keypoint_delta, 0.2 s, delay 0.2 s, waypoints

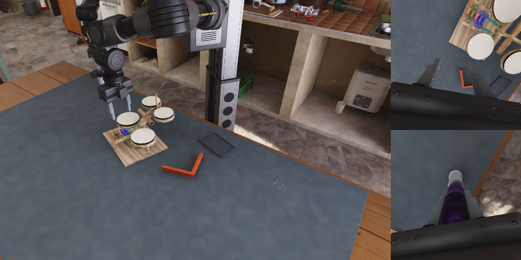R -540 674 1426, 0 100 0, 2 0 100, 35. L -271 565 819, 0 100 0, 64 0 77, 60. Camera 823, 0 62 78, 100 0 0

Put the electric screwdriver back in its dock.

R501500500498499475501499525 L500500501501499499500499500
